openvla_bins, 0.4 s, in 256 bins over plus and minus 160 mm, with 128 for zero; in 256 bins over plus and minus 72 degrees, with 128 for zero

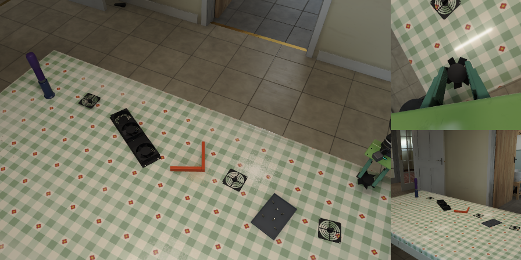R 598 177 1147, -29 81 51, -74 -53 42, 39. Base. Camera 1084, 0 -63 -78

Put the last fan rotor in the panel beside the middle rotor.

128 128 128 128 128 128 73 160 115 129
